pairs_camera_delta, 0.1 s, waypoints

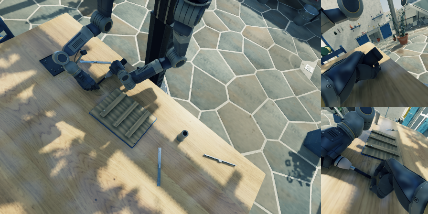R -390 -131 995, 8 22 97, 69 70 -21, 2, tips 18 34 106, 19 58 108, 7 44 67, -10 41 59, -22 40 54. L -276 -261 1090, -23 -11 97, 54 81 22, 0, tips 36 -63 103, 20 -36 71, 6 -34 71, -9 -30 66, -21 -28 65. Base. Camera 907, 17 -42 -89

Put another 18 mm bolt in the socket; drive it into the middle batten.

R: position x=+3 y=-9 z=-18 rotation rx=+0.1 ry=+0.1 rz=+0.3 grip=+1 thumb thumb_x=+0 thumb_y=+0 thumb_z=+0 index index_x=-1 index_y=+1 index_z=+0 middle middle_x=-1 middle_y=+0 middle_z=+6 ring ring_x=+0 ring_y=-2 ring_z=+3 little little_x=+1 little_y=-2 little_z=+3 | L: position x=+9 y=-10 z=-4 rotation rx=-0.3 ry=+0.3 rz=-0.5 thumb thumb_x=-1 thumb_y=-2 thumb_z=-1 index index_x=+1 index_y=-8 index_z=-16 middle middle_x=+0 middle_y=-9 middle_z=-14 ring ring_x=-1 ring_y=-12 ring_z=-10 little little_x=-1 little_y=-12 little_z=-19 | base forward=+0 left=+0 turn_left=+0.0
